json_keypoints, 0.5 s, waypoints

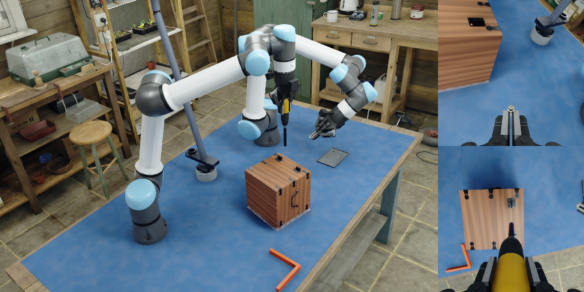R 418 51 466, 0 0 -100, 26 97 0, 29. L 441 249 245, -57 -47 -68, -79 54 30, 2. Camera 1166 -1089 1183, -59 60 -54, 75 65 -10
{"right": {"points": [418.8, 51.2, 586.0, 412.0, 27.1, 466.1, 424.6, 74.9, 465.9]}, "left": {"points": [509.8, 305.0, 326.1, 432.6, 255.1, 248.3, 449.8, 243.2, 241.8]}}

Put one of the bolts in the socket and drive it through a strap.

{"right": {"points": [418.9, 50.9, 586.7, 413.2, 31.8, 466.7, 423.4, 70.0, 466.6]}, "left": {"points": [533.1, 196.9, 308.3, 441.0, 133.2, 263.9, 454.4, 118.5, 261.9]}}
